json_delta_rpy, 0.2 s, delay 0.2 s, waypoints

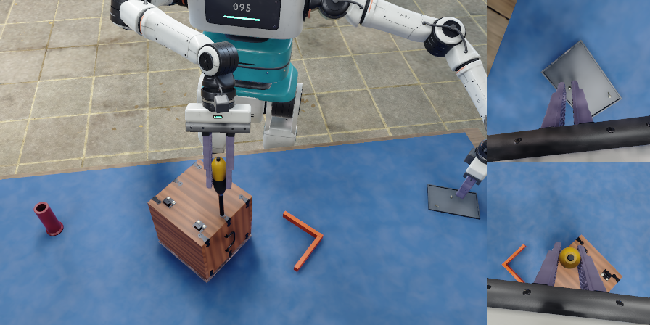R 637 38 354, 46 7 -88, 14 -99 0, 30. L 313 712 31, 0 -1 -100, 84 -54 0, 12. Base. Camera 1166 181 1091, -62 -11 -78, -17 98 1

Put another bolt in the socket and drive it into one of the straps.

{"right": {"position": {"x": 0.1, "y": 0.0, "z": -6.1}, "rotation": {"roll": 0.0, "pitch": 0.5, "yaw": 0.7}, "grip": 0.00}, "left": {"position": {"x": 0.4, "y": 0.3, "z": 0.0}, "rotation": {"roll": 0.0, "pitch": 0.2, "yaw": -0.3}}, "base": {"forward": -0.2, "left": 0.0, "turn_left": 0.0}}
